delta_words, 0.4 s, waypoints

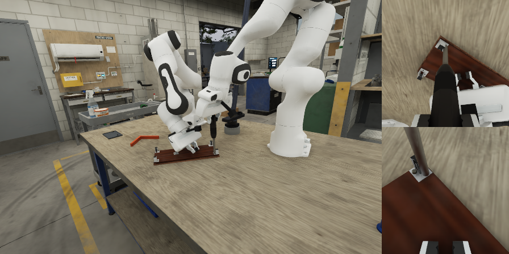R -6 376 818, 56 73 -39, -55 -3 -84, 14. L 86 221 789, -16 97 19, -75 1 -67, 28. Camera 1168, -2 30 95, 100 7 0

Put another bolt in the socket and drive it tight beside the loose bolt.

R down 5 away 1 tipright 2 L right 1 down 4 tipaway 0 close 28
